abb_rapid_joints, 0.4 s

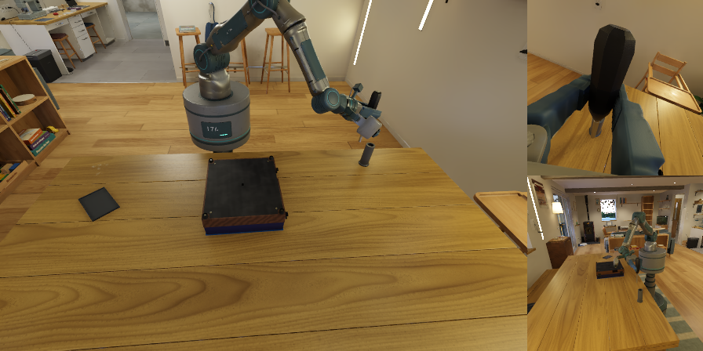R joints -45 48 93 104 56 41, 399 655 1030, -21 93 -31, 98 22 -2, 31. Torso joints 208. Base. Camera 1226 149 1467, -74 7 -67, 7 100 2
MoveAbsJ [-45.3,47.9,93.0,104.0,55.7,41.0], vmax, fine, tool0;
g_MoveTo 31.4;
Set_torso [207.9];
Set_base [0.0,0.0,0.0];

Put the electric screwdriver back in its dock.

MoveAbsJ [-49.0,52.8,82.4,102.2,54.3,47.4], vmax, fine, tool0;
g_MoveTo 0.4;
Set_base [0.0,0.2,0.0];
